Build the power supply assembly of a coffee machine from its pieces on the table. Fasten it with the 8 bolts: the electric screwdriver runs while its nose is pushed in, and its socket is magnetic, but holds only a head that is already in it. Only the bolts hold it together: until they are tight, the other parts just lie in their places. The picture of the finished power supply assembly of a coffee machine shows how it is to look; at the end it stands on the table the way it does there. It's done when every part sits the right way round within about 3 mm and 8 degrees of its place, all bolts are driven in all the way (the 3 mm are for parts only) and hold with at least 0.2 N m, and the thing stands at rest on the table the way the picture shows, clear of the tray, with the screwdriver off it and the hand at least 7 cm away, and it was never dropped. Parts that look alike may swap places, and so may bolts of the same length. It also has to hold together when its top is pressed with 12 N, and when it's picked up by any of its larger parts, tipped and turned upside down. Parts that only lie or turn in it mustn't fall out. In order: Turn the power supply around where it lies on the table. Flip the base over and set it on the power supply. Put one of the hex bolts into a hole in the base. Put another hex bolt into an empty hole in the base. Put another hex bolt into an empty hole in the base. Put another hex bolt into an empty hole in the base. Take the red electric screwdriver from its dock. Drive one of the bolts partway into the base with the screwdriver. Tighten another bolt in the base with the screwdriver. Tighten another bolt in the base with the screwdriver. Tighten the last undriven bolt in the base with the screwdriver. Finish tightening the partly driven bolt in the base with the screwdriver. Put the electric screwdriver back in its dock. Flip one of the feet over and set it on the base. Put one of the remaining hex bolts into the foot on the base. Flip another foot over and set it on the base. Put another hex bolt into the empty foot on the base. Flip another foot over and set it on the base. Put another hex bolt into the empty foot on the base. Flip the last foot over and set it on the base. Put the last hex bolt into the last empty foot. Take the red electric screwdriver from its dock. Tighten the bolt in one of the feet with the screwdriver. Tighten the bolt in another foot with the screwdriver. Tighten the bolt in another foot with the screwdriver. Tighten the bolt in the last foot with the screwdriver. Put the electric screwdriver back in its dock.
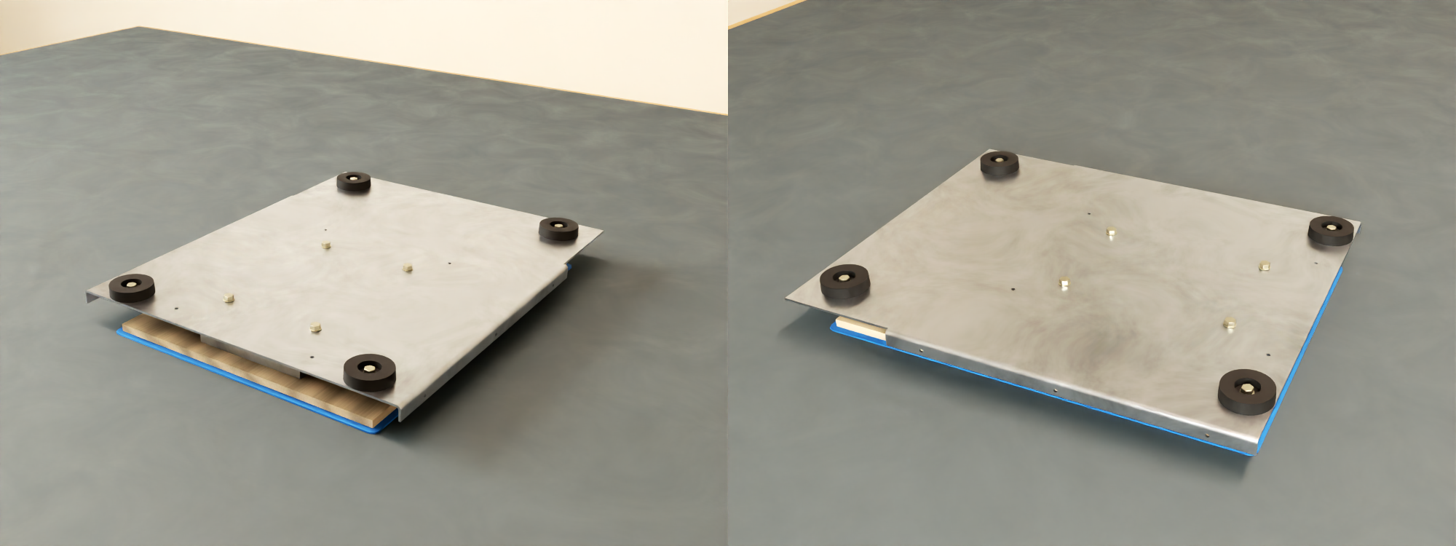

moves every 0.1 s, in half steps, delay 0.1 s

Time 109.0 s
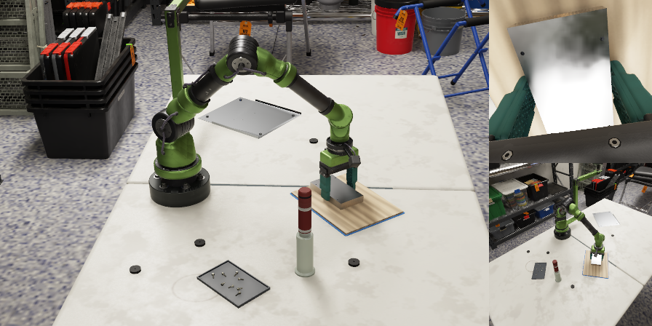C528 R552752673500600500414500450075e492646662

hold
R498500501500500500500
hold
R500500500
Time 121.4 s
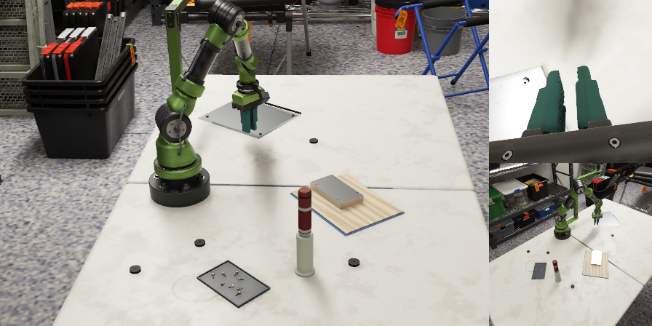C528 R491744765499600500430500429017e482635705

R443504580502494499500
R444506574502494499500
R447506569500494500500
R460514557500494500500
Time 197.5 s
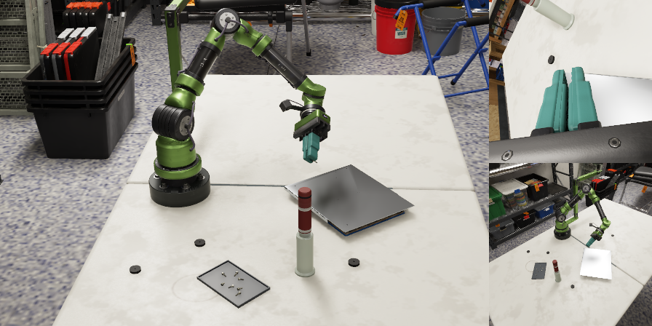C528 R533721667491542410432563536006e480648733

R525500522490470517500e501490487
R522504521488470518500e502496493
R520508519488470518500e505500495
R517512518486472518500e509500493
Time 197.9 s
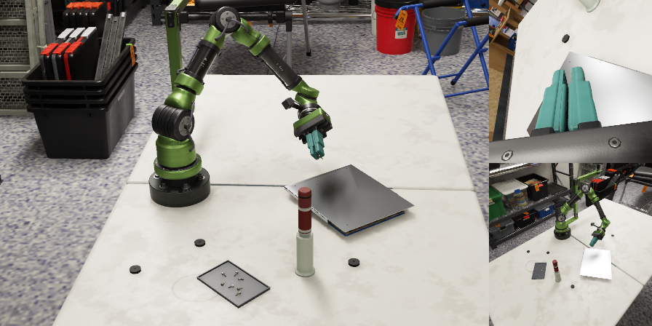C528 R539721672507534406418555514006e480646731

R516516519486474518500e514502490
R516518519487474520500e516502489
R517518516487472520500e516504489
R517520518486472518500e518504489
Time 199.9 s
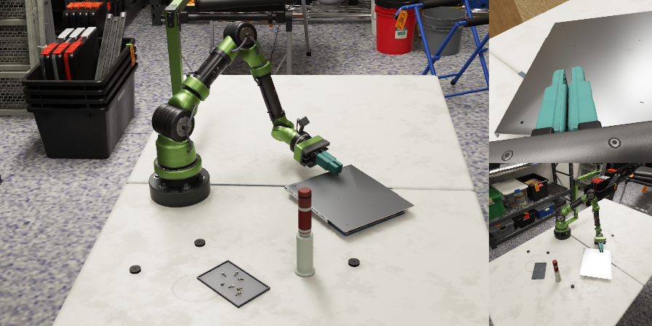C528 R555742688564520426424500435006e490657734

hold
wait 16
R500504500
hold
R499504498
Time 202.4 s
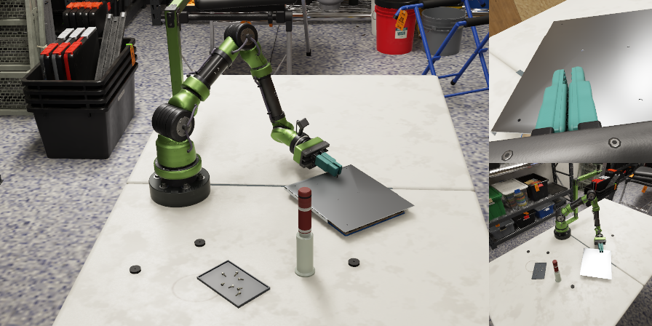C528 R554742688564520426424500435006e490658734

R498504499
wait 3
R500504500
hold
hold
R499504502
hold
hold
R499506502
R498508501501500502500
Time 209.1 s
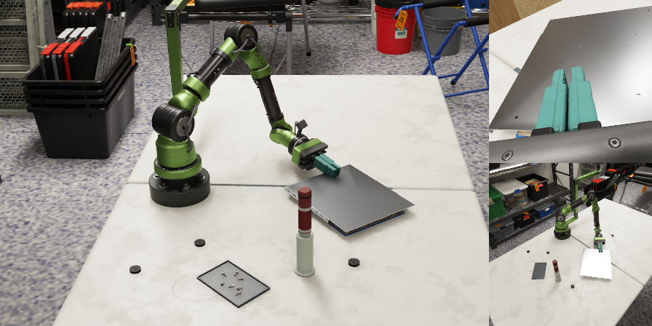C528 R553744688564520426424500435006e490659735

hold
hold
R498502501
hold
R500502500
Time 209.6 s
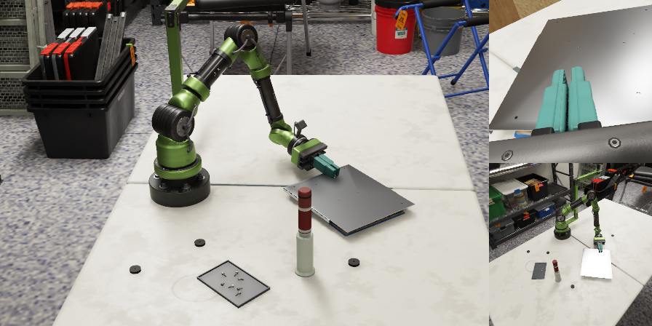C528 R553744688564520426424500435006e490659735

R500504500
hold
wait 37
R500504500500500500524
hold
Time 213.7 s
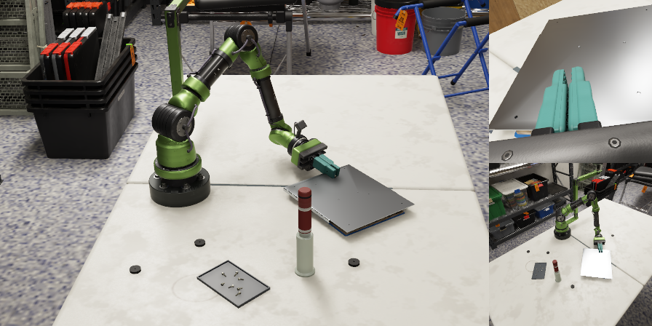C528 R553744688564520425424500435006e490659735

R499504498501500502500
hold
hold
hold
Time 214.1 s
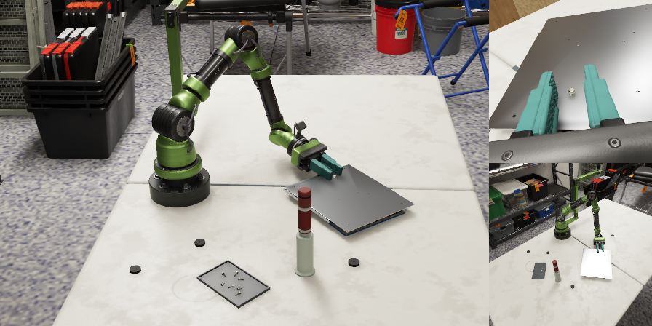C528 R553745688564520425424500435030e491660735

hold
hold
hold
hold
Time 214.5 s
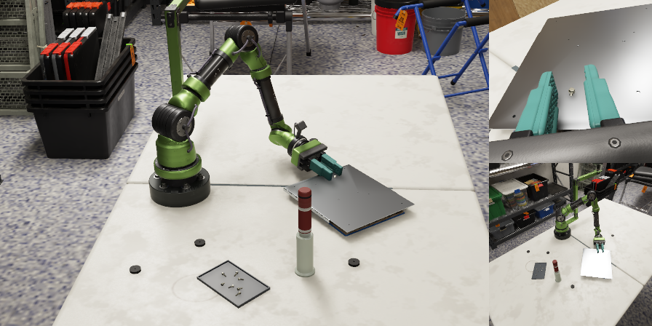C528 R553744688564520425424500435030e491660735

hold
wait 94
R501496502
R499486502
R497474503
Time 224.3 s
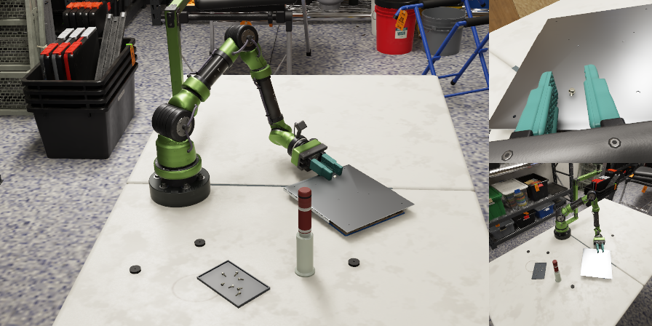C528 R553744688564520425424500435030e491659735

R494460508
R490456507501504502500e482458474
R484470494505512503500
R477486477507520504500
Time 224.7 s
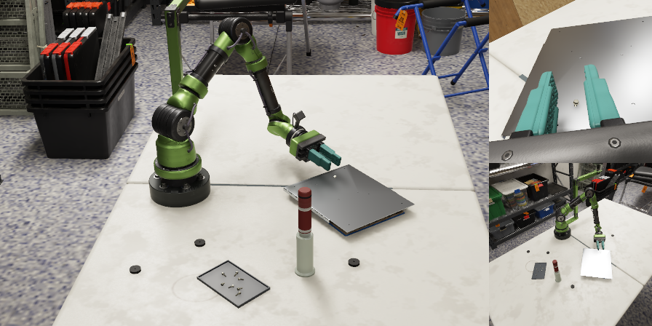C528 R551736689563521425423499436030e487652732

R470498467510528506500
R466504462512532507500
R466506460512534507500
R466508460512534507500
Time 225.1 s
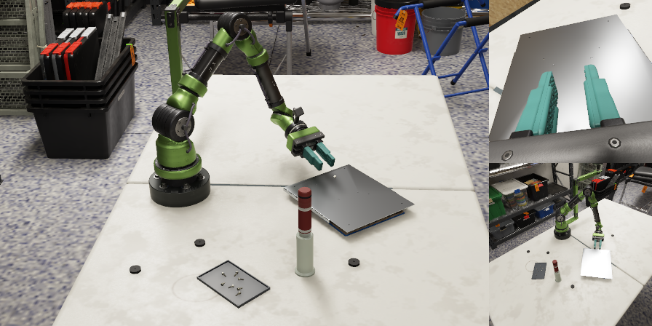C528 R545735683546529416412501452030e487648726

R466506460514534504500
R466504460514534504500
R466504460514534504500
R464504460515534502500
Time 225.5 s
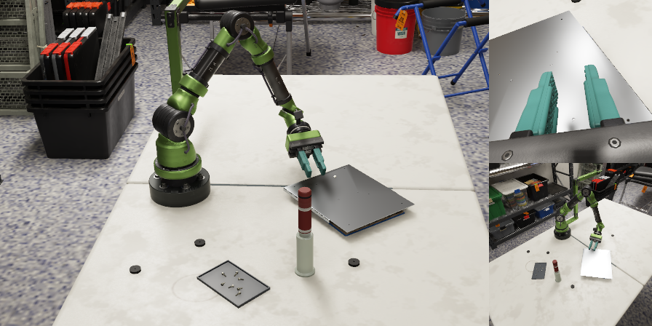C528 R537736674522539411403500477030e489645719

R465504462515534502500
R465504464515534500500
R466504466515532500500
R466506466514532498500
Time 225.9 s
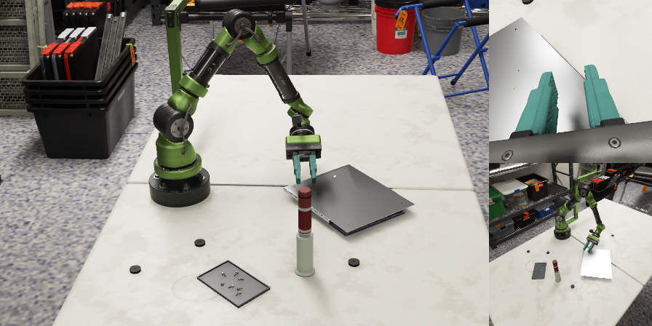C528 R529737666498550413400501503030e490642712

R468506465514534498500
R469506465514534498500
R471506462513534496500
R469504463513534494500
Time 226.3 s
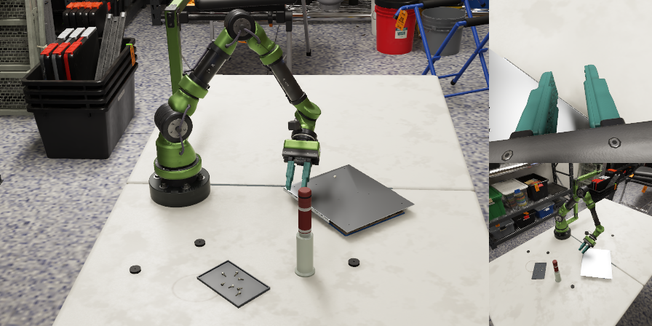C528 R522739658478559423404500528030e491641704

R469506465513534494500
R470508467513534494500
R472506466512532492500
R472504466512532490500
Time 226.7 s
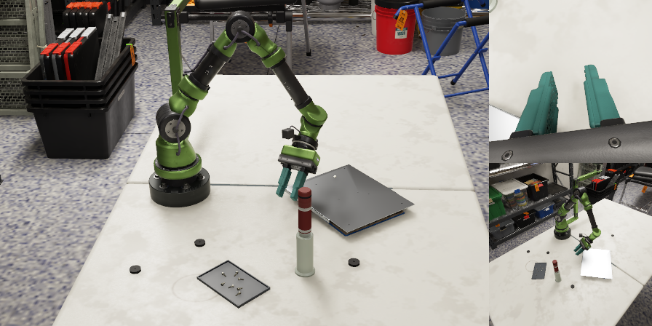C528 R515740650462568437415500552030e491639696

R472504466512534490500
R472504466512534490500
R472506468509534489500
R472508468509532489500
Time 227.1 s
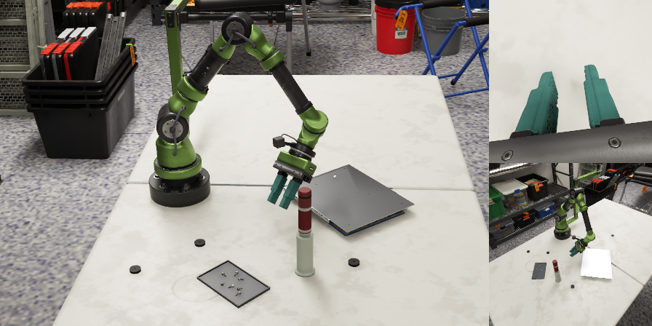C528 R509741643453576455431500572030e490638688

R472506466509532489500e488494458
R472502466507534488500
R472502466507534488500
R474504466507532488500
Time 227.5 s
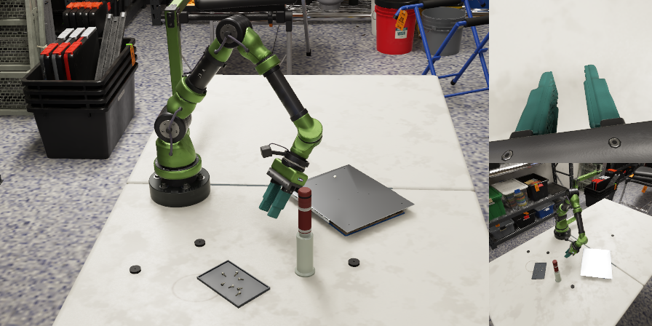C528 R503742635451583473452501588030e487637679

R476502465504534486500
R476502465504534484500
R476504467504532484500
R476504467503532487500
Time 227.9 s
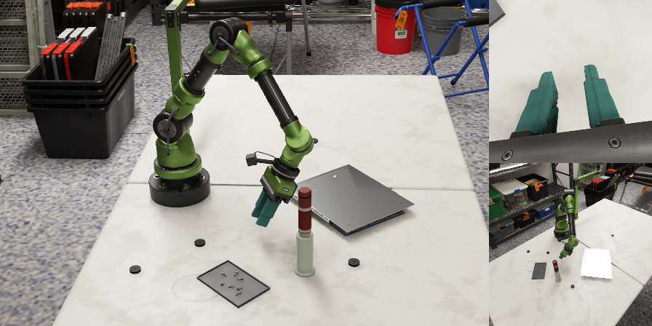C528 R497743628455589489476501597030e484636672

R476504467501534487500
R476504465500534485500
R475504463500534485500
R475504463500534485500
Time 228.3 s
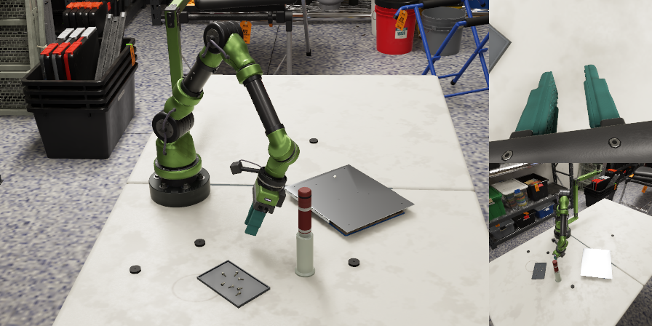C528 R492744620464593500502501600030e481636666

R477504463498532484500
R481504462496532485500
R481504462496534487500
R480504460494534487500
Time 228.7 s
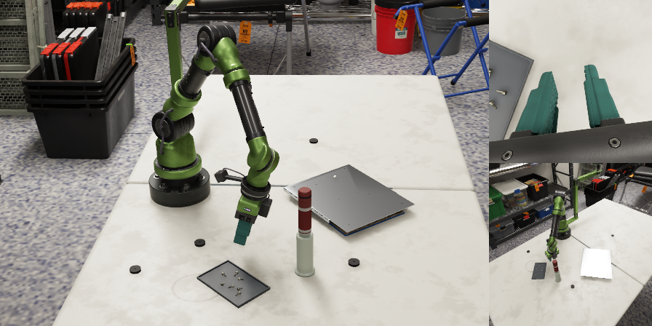C528 R487745612476597507528500596030e477636660

R479502462494534487500
R477500463492532488500
R477498463492532488500
R477498461492534488500
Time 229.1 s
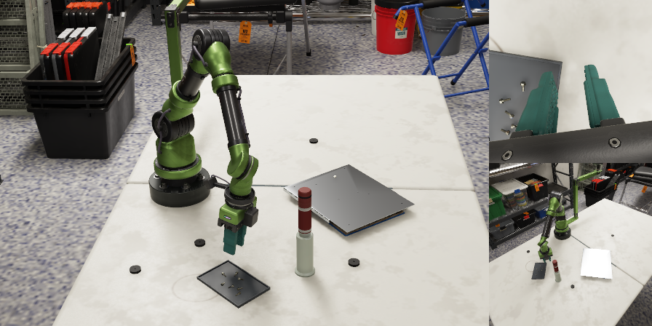C528 R482745603487599507552500586030e474637656

R474502459490534488500
R475508463491530490500
R480514472494524493500
R488520480495516495500
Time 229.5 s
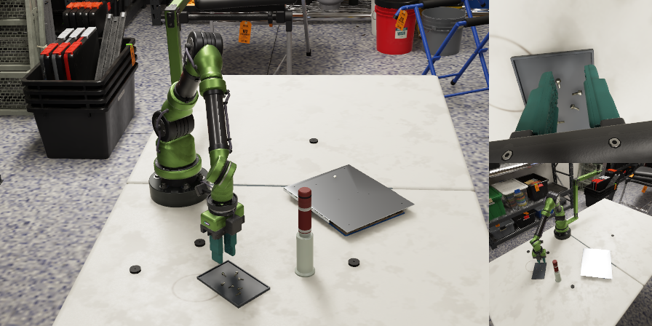C528 R476746594498600503572500570030e470637652

R495524491497508497500
R499522498
R500512500
hold
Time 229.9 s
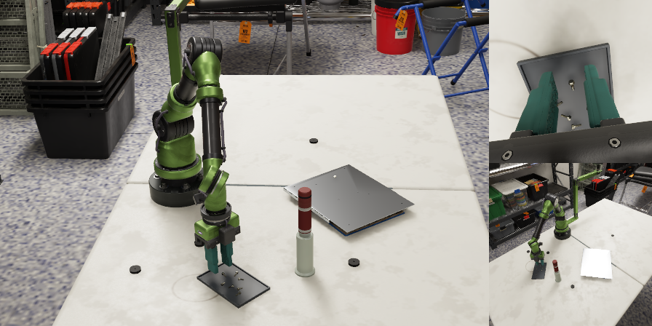C528 R475750592500600501577499564030e470640648

R500500500
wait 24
R500502500500502500484
R500508500
R500514500
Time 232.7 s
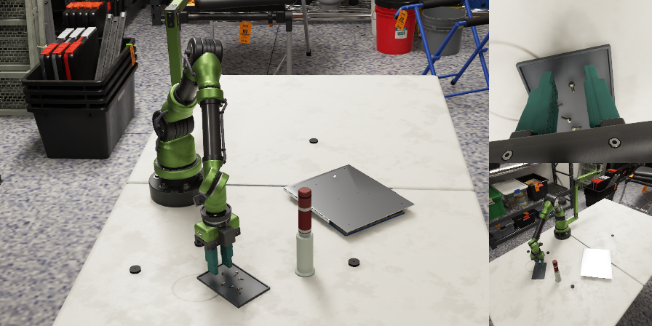C528 R475751592500600500577500564030e470640648

R500514500
R502510499
R502506499
R501504502
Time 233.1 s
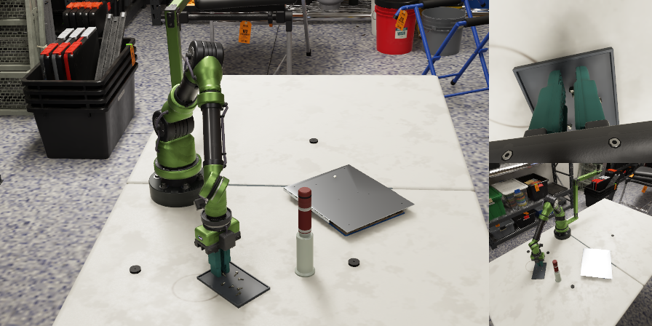C528 R475754592500600501577500563014e471641647

R501502502498500501486
hold
hold
hold
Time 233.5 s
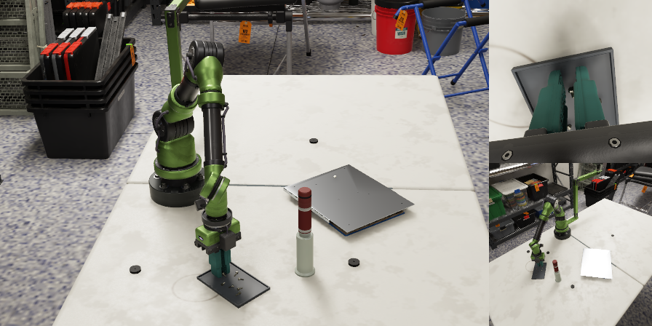C528 R475754592500600499577500563014e471641647

hold
hold
R498502499
hold
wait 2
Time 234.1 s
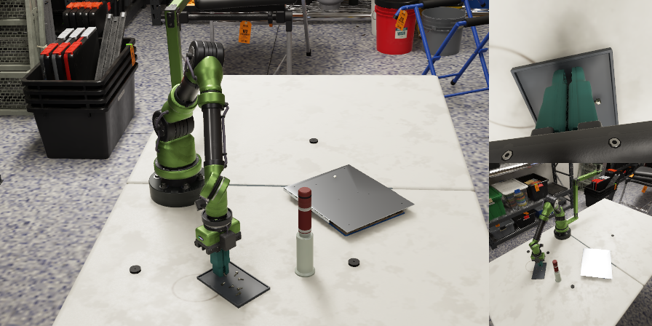C528 R475754592500600500577500563006e471641647

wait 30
R498498501
R498488501
R505476503501502498500
R511468509505506495500
